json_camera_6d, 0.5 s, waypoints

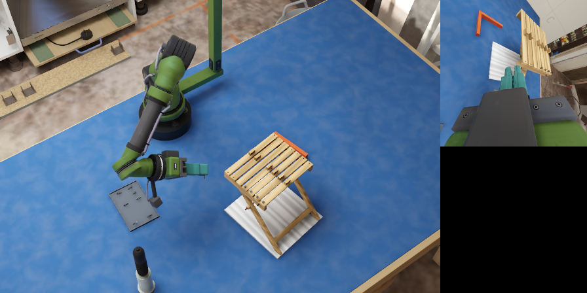R -48 63 1666, 84 6 54, 54 -13 -83, 6. Camera 1605, 0 -59 -81
{"arm": {"position": [-0.048, 0.063, 1.666], "rotation": [-0.022, -0.990, 0.138, 0.543, -0.128, -0.830], "gripper": 0.006}}

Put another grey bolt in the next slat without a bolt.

{"arm": {"position": [-0.004, 0.044, 1.622], "rotation": [0.015, -0.881, -0.472, 0.347, 0.448, -0.824], "gripper": 0.000}}
